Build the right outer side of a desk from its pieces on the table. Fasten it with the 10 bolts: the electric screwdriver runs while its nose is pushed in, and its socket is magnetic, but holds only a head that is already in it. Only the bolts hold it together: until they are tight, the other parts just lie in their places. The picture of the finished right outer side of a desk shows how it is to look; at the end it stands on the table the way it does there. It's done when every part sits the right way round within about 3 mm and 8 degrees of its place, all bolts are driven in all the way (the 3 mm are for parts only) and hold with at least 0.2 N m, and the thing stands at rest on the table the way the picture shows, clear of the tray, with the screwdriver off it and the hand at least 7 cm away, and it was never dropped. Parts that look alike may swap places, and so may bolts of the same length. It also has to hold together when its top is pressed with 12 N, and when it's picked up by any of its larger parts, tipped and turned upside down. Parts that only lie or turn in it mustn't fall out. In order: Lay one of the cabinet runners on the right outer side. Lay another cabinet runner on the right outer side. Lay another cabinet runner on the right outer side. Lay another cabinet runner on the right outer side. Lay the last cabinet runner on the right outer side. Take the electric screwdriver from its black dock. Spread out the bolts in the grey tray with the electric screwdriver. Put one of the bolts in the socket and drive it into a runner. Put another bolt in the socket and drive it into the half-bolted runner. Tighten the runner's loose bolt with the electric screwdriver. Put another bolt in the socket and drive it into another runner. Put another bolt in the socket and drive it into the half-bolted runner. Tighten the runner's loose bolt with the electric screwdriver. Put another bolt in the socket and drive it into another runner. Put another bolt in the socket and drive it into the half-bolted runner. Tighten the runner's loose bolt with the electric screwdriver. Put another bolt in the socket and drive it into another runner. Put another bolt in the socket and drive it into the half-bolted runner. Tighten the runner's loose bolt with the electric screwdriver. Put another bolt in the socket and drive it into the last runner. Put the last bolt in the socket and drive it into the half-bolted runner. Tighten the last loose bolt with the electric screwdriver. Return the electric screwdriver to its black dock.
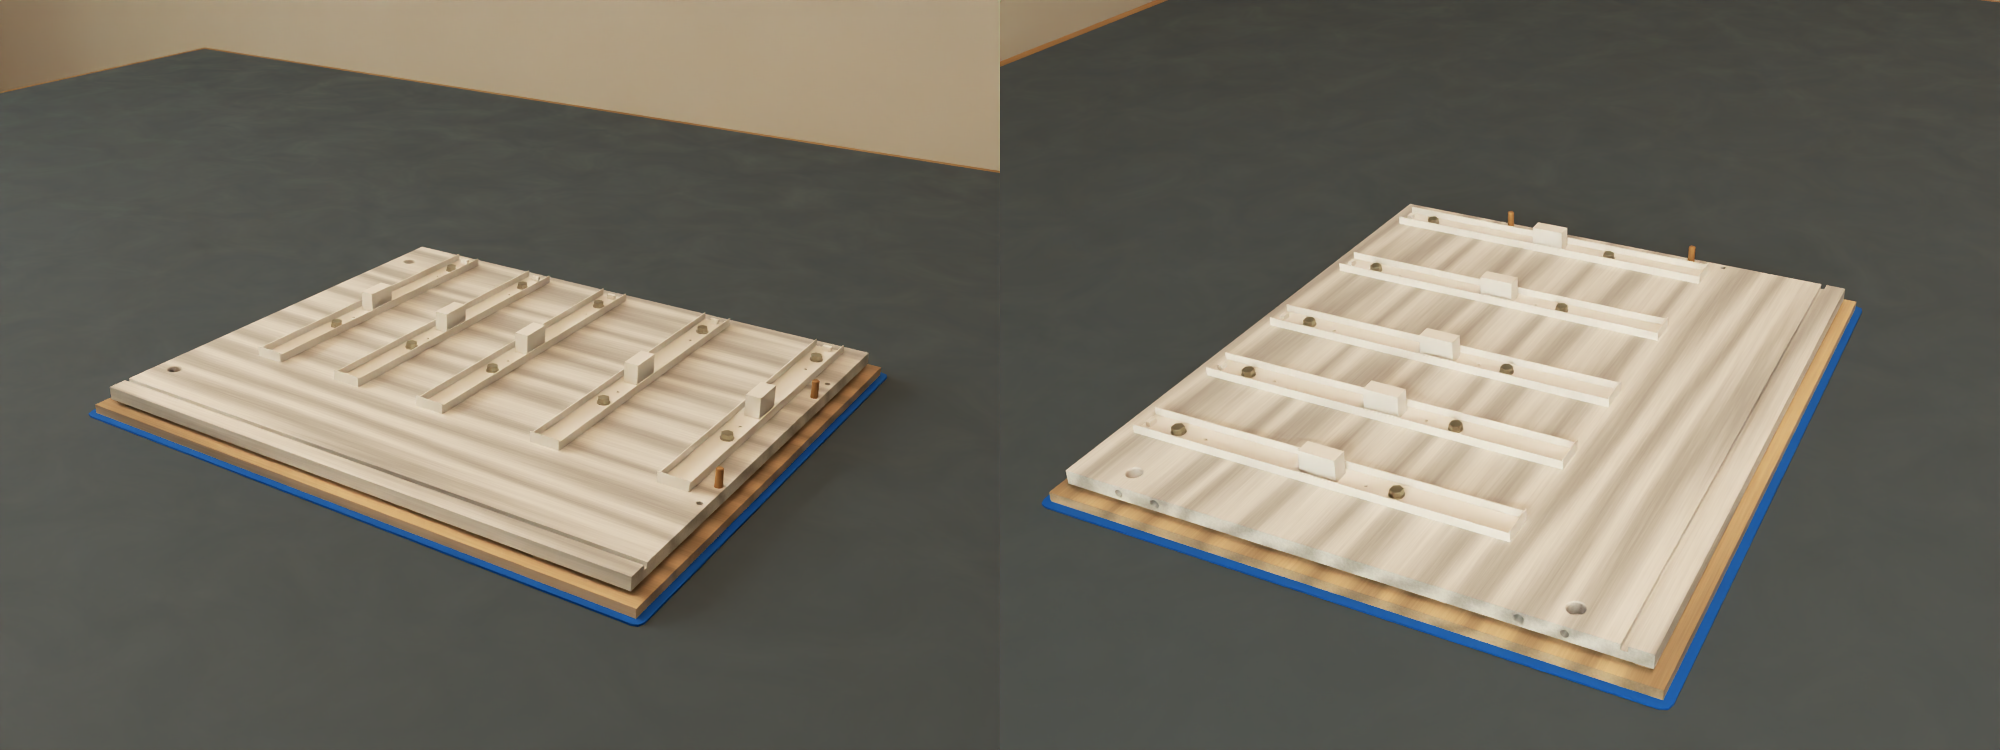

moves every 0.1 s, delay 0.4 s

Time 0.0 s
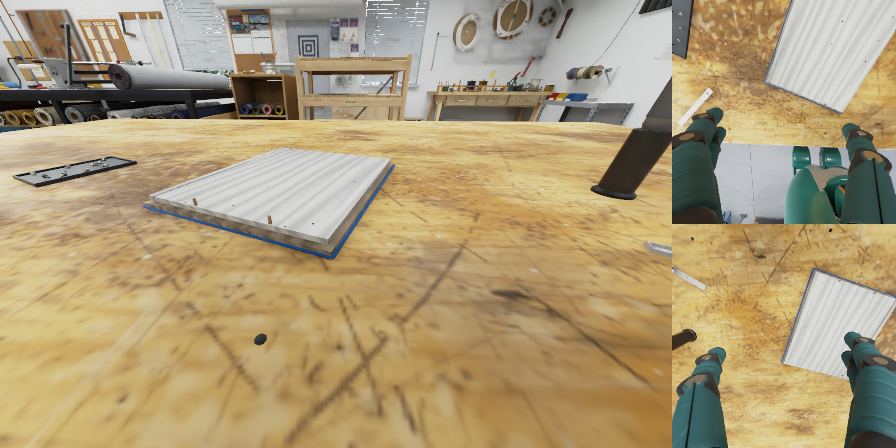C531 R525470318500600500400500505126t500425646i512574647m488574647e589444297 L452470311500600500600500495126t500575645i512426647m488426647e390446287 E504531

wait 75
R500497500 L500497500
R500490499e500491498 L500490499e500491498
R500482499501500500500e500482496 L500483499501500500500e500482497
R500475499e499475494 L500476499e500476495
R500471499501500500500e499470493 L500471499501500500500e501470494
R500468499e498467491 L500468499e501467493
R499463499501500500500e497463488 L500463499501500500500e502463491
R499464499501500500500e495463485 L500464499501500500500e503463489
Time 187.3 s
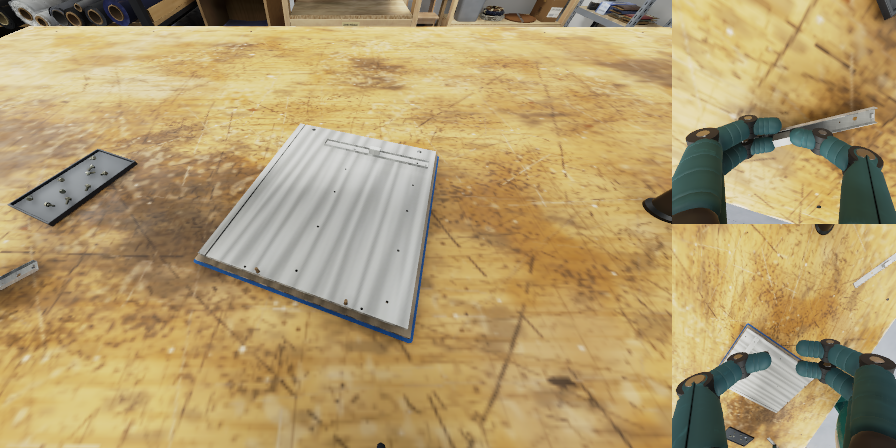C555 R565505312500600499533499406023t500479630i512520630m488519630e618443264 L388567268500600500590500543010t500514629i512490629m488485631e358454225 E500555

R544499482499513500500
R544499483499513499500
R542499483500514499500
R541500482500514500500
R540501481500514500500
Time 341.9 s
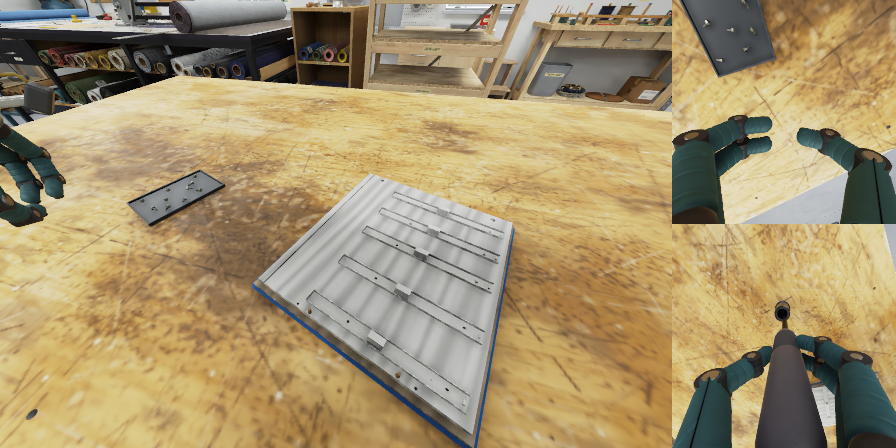C545 R636505263499600501428500430022t500481643i512520645m488520645e626439189 L404549301498600498555499417023t500521630i512481630m488481630e361452256 E515545

B500533501
B500535501
B500537500
B500538500
B499539501
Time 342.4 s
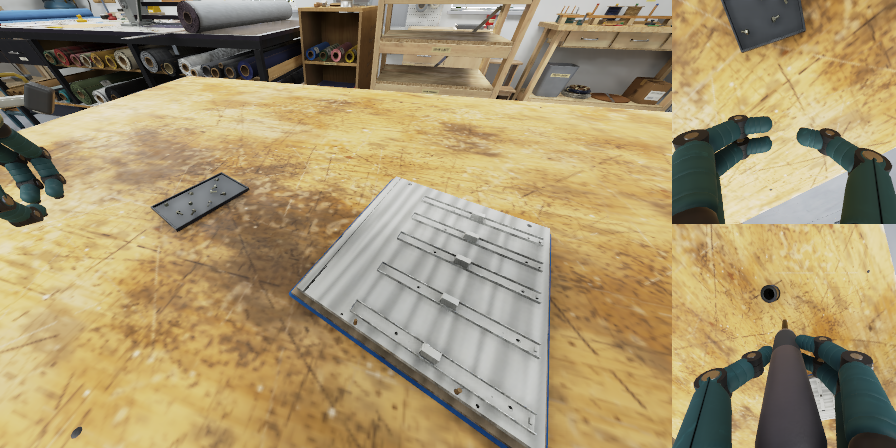C545 R639503268499600501429500430022t500481643i512520645m488520645e629437194 L407547304499600498556499417023t500521630i512481630m488481630e364449259 E515545

B499539501
B500539500
B500538500
B500537501
B499536501
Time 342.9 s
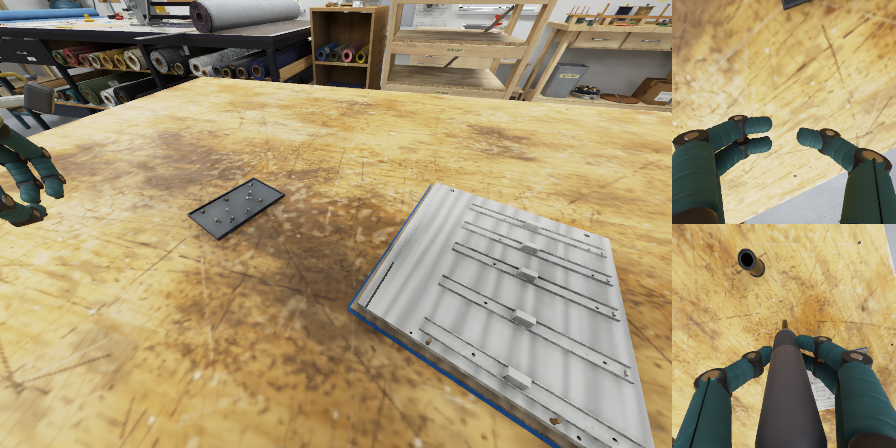C545 R639505270499600500429500430022t500481643i512520645m488520645e629439195 L407548306499600498556499417023t500521630i512481630m488481630e364451261 E515545

B499535500
B500533500
B500530501
B500527501
B500524500
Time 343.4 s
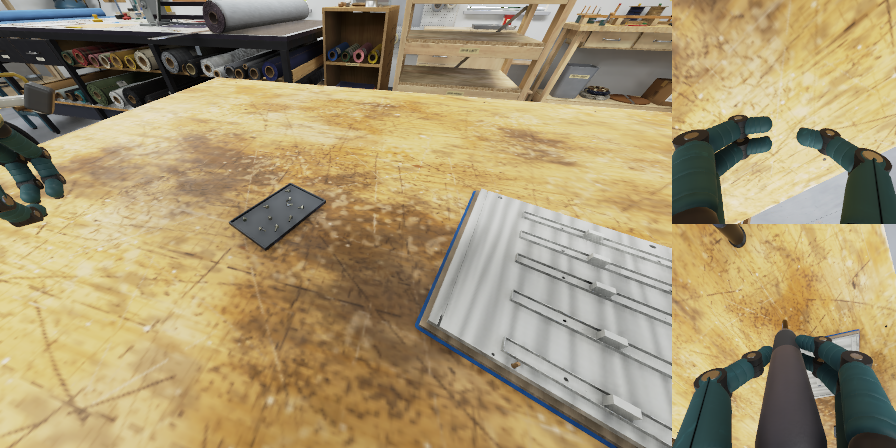C545 R639504268499600500429500429022t500481643i512520645m488520645e629438194 L406548304499600498556499417023t500521630i512481630m488481630e364450258 E515545

B500521500
R500499500 B500518500
B500514500
B500510500
B499506500
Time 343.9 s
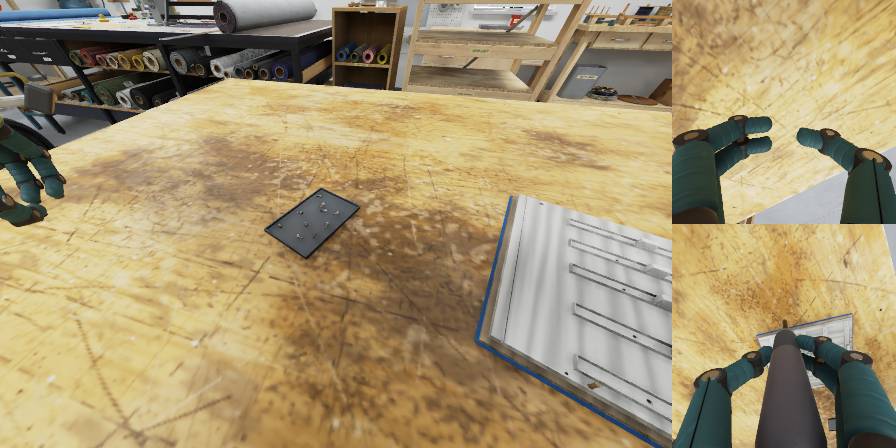C545 R639503268500600500429500430022t500481643i512520645m488520645e629437193 L406547305499600498555499417023t500521630i512481630m488481630e364449260 E515545

hold
hold
hold
hold
hold
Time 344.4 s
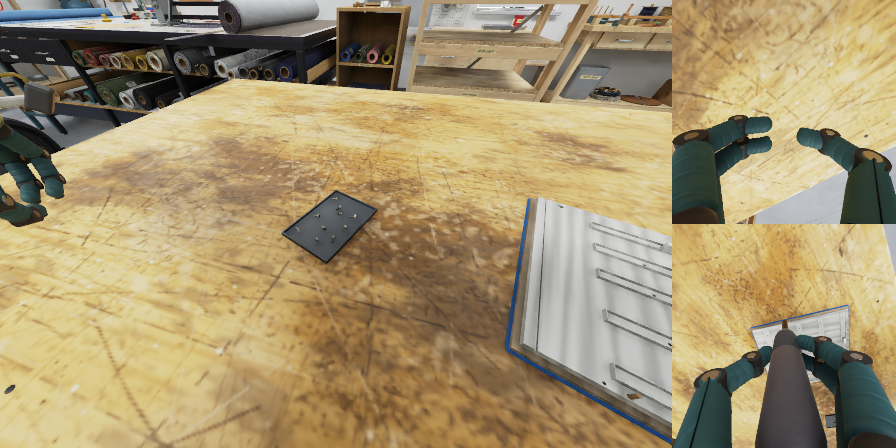C545 R639505265500600500429500430022t500481643i512520645m488520645e629439190 L407549303499600498555499417023t500521630i512481630m488481630e364451257 E515545

hold
hold
hold
hold
hold
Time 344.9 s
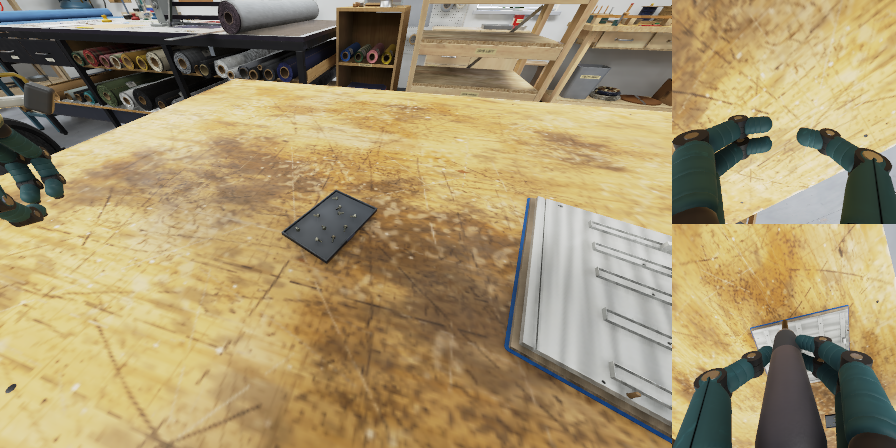C545 R639505265499600500429500430022t500481643i512520645m488520645e629439190 L407549303499600498555499417023t500521630i512481630m488481630e364451257 E515545

hold
hold
hold
hold
hold
hold
hold
hold
hold
hold
hold
hold
hold
hold
hold
Ri500478491
hold
hold
hold
hold
hold
hold
hold
hold
hold
hold
hold
hold
hold
hold
hold
hold
hold
hold
hold
hold
hold
hold
hold
hold
hold
Rt500522491
hold
Rm500482493
Rt500522490
hold
hold
hold
hold
hold
hold
hold
hold
hold
hold
hold
hold
hold
hold
hold
hold
hold
hold
hold
hold
hold
hold
hold
hold
hold
hold
hold
hold
hold
hold
Rm500482494
hold
hold
hold
hold
hold
hold
hold
hold
hold
hold
hold
hold
hold
hold
hold
hold
hold
Rm500481493
hold
hold
hold
hold
hold
hold
hold
hold
hold
hold
hold
hold
hold
hold
hold
hold
hold
hold
hold
hold
hold
hold
hold
hold
hold
hold
hold
Ri500479491
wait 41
Rm500481492
hold
hold
hold
hold
hold
hold
hold
hold
hold
hold
Rt500523489
hold
hold
hold
hold
hold
hold
hold
hold
hold
hold
hold
hold
hold
hold
hold
hold
hold
hold
hold
R497500501500499500500
R492501502500498500500
R480502506500495500500
R467504511501491500500
R457506514501487500500
R452506516501486500500
R450506516501485499500
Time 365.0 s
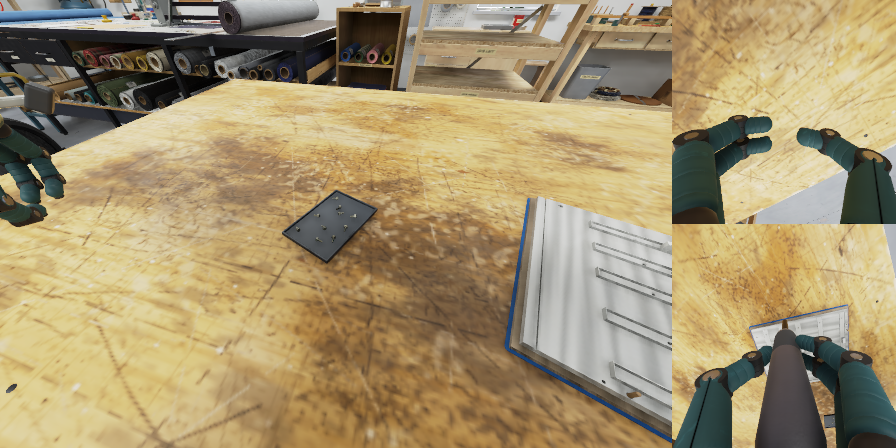C545 R638505265499600500430500429021t500481643i512520645m488520646e629439191 L407549303499600498555499417023t500521630i512481630m488481630e364451257 E515545

R449507516501485499500i500479492
R448506517501485500500e496497530
R450506518501486500500
R451506519501486500500
R451508517500485500500
